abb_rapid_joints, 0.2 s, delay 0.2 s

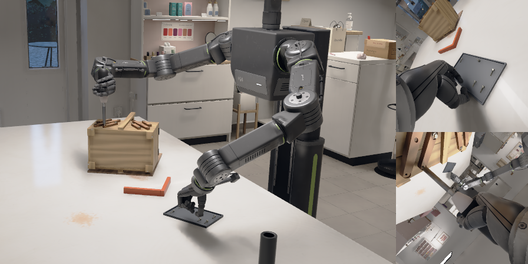R joints 57 47 -52 75 -42 58 12, 633 -171 291, 78 60 -15, -62 77 -15, 0, tips 13 39 102, 17 47 104, 4 28 97, -11 39 103, -24 40 91. L joints 58 53 -83 62 -57 60 86, 510 323 25, 0 0 -100, -11 99 0, 3, tips 14 -28 90, 15 -51 92, 5 -37 62, -9 -34 55, -18 -33 50. Torso joints 740. Base. Camera 1152 1484 622, -47 -84 -26, -88 48 4
T_ROB_R: MoveAbsJ [56.7,47.0,-51.8,74.8,-42.4,58.3,12.2], vmax, fine, tool0;
T_ROB_R: g_MoveTo 0.0;
T_ROB_R: Set_thumb [13.2,38.6,102.2];
T_ROB_R: Set_index [17.0,47.2,104.2];
T_ROB_R: Set_middle [4.4,28.1,97.2];
T_ROB_R: Set_ring [-10.5,39.1,102.6];
T_ROB_R: Set_little [-23.8,39.5,91.1];
T_ROB_L: MoveAbsJ [57.8,53.1,-83.0,62.3,-56.7,60.2,86.0], vmax, fine, tool0;
T_ROB_L: g_MoveTo 3.4;
T_ROB_L: Set_thumb [14.1,-27.9,90.4];
T_ROB_L: Set_index [14.9,-51.3,91.9];
T_ROB_L: Set_middle [5.3,-36.7,62.0];
T_ROB_L: Set_ring [-8.7,-33.6,55.4];
T_ROB_L: Set_little [-17.7,-32.7,50.1];
Set_torso [740.4];
Set_base [0.0,0.0,0.0];

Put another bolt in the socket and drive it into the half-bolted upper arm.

T_ROB_R: MoveAbsJ [56.6,47.0,-51.9,74.8,-42.6,58.2,12.4], vmax, fine, tool0;
T_ROB_R: Set_thumb [10.3,50.5,97.2];
T_ROB_R: Set_index [16.6,37.8,101.0];
T_ROB_R: Set_middle [4.4,27.4,96.7];
T_ROB_R: Set_little [-22.4,38.3,90.6];
T_ROB_L: MoveAbsJ [57.7,53.0,-83.0,62.3,-56.7,60.2,85.9], vmax, fine, tool0;
T_ROB_L: Set_thumb [14.2,-28.0,90.4];
T_ROB_L: Set_index [14.7,-51.5,91.8];
T_ROB_L: Set_middle [5.3,-36.8,62.2];
T_ROB_L: Set_ring [-8.8,-33.6,55.3];
T_ROB_L: Set_little [-17.4,-32.6,50.2];
Set_base [0.0,-0.2,0.0];
